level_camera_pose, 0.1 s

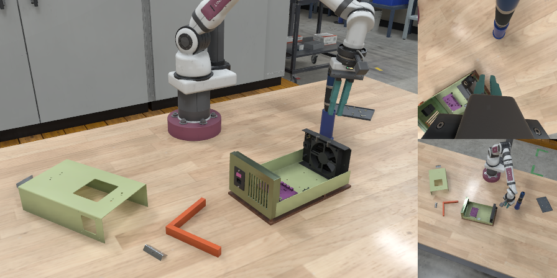R 331 434 1055, -9 99 9, 99 9 -4, 12. Camera 583, 0 44 90, 100 0 0
R583608514491599509599509496012

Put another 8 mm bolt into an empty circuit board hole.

R586609519490599509599509513012
